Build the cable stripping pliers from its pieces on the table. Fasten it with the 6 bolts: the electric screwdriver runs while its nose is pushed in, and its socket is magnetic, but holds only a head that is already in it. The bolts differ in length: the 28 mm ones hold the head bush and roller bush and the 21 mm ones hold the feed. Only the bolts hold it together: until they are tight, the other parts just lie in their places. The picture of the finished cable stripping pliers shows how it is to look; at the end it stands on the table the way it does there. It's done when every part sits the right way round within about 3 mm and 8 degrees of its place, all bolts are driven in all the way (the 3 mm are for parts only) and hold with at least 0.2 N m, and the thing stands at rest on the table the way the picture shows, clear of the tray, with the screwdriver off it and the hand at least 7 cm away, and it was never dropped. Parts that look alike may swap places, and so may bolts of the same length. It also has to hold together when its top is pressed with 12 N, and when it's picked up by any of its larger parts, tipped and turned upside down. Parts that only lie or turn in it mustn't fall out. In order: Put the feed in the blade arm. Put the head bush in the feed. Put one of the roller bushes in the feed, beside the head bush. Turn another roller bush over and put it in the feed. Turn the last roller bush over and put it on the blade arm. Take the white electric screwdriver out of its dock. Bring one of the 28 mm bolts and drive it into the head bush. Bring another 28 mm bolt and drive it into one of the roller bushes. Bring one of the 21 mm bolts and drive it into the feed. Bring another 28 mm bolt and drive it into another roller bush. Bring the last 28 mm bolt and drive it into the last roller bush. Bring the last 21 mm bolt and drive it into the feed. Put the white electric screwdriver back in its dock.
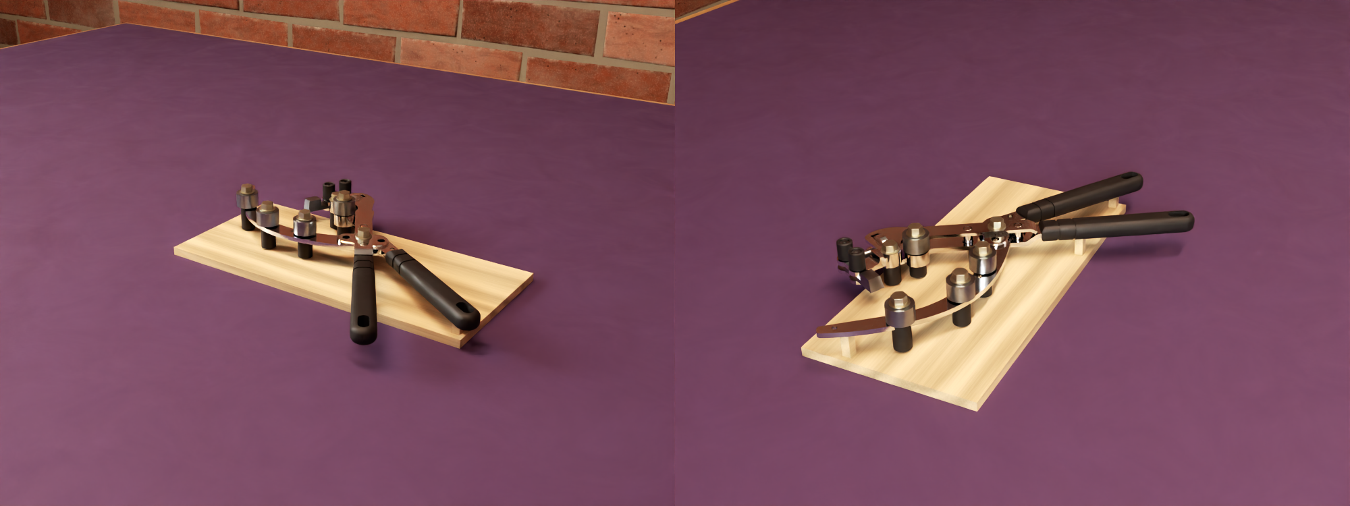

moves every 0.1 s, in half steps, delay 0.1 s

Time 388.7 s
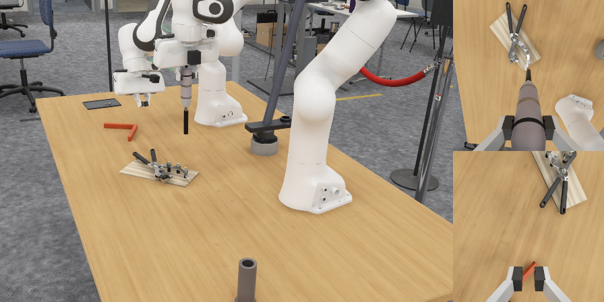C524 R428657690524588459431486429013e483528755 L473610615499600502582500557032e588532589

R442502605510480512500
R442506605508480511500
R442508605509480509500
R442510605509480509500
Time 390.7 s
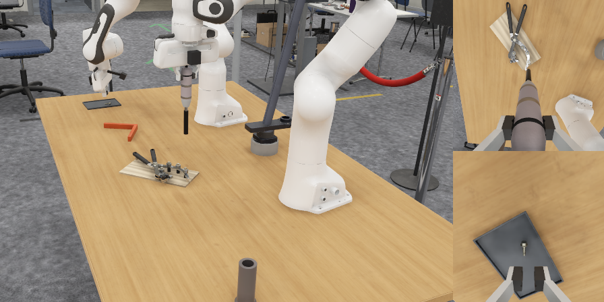C524 R372682786515599499499499400013e436548746 L473610615499600502582500557032e588532589

R499520502
hold
hold
hold
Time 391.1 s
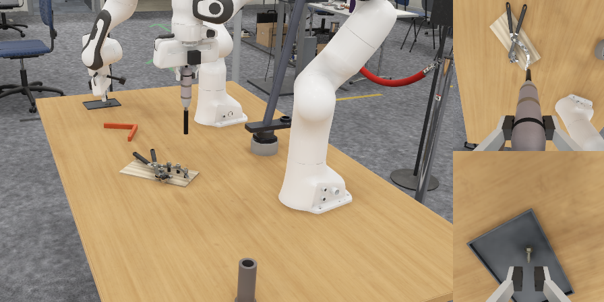C524 R372687787515599500500500400013e432551746 L473610615499600502582500557032e588532589

hold
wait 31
R503508499
R510518498
R512522499
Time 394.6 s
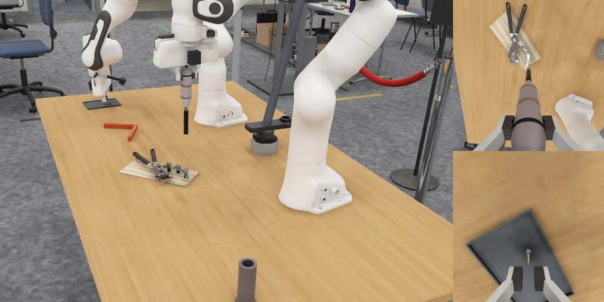C524 R372688787514599500500500400013e432551746 L473610615499600502582500557032e588532589

R505518498
R500512500
R500508500
hold
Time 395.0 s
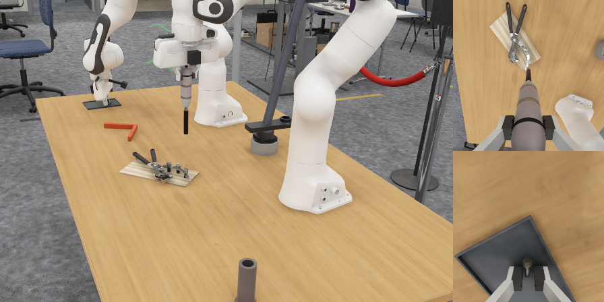C524 R373691787515599500500500400013e430553746 L473610615499600502582500557032e588532589

R500502500500502500487
hold
R500502500500500500500
hold
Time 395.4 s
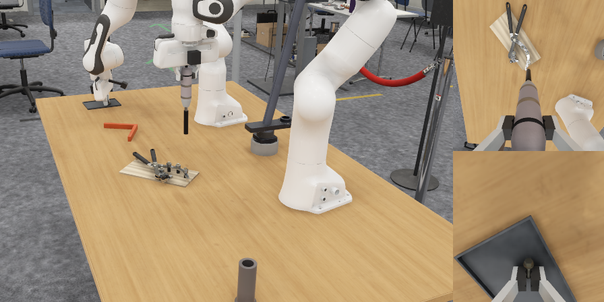C524 R373692787514599500499500400004e430554746 L473610615499600502582500557032e588532589

hold
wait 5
Re503494524
hold
hold
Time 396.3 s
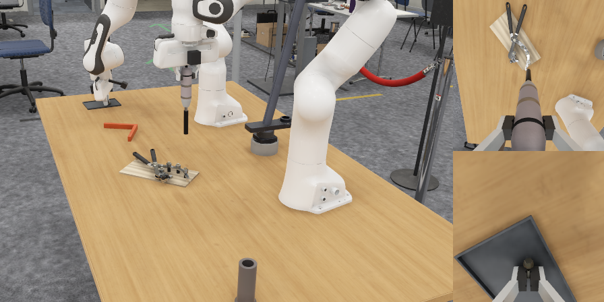C524 R373692787515599500499500400004e430553748 L473610615499600502582500557032e588532589

L500498500
R500502500
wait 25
R500498500 L496498500
R501482498 L480500494
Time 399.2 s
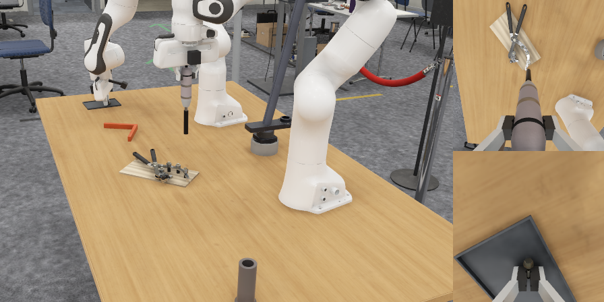C524 R373692787514599500499500400004e430553749 L473610615499600502582500557032e588532589

R502462496 L462500487
R506448485498502499500 L445500480
R516448470494506494500 L436498480
R526454442490508488500 L444500482
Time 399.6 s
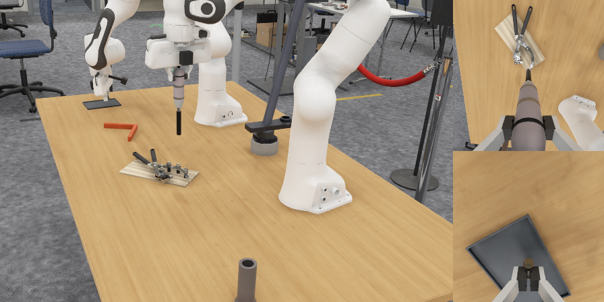C524 R374685786514599499499500400004e435548749 L466610612499600502582499557032e581530590

R538466420488512484500 L460502486
R545472402485512481500 L479502493
R550474397483514480500 L492504498
R550474393483514480500
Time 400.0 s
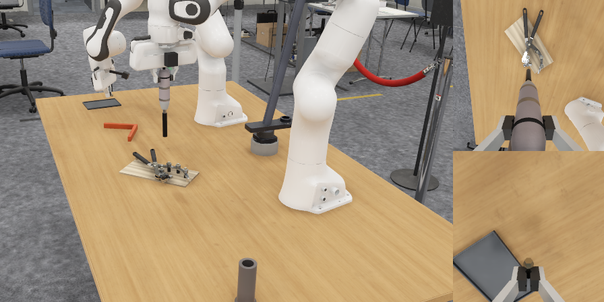C524 R381677771523597490490492401004e444541747 L457611609499600502582499557032e572528591

R553478392483514480500
R553478392483514477500
R552478394483514477500
R550480393485514476500
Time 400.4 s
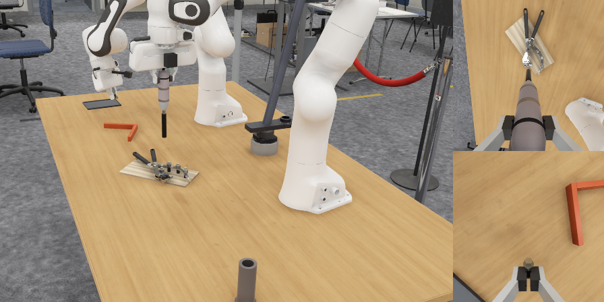C524 R391672748534591476478483404004e452537746 L457611609499600502582500557032e572528591

R550482393485514476500
R550484393485512476500
R552486394484512475500
R553486392485512476500
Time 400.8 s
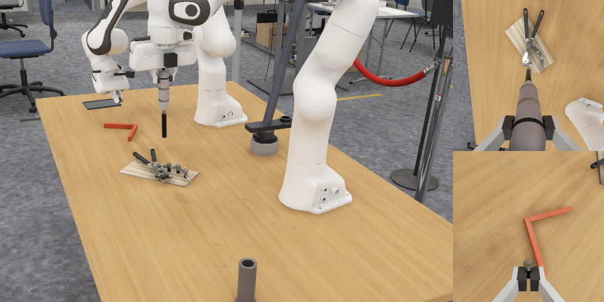C524 R400669726544582464466478409004e455535744 L457611609499600502582500557032e572528591

R551486391486512475500
R549486390486512475500
R548488392486512475500
R551488391486512475500
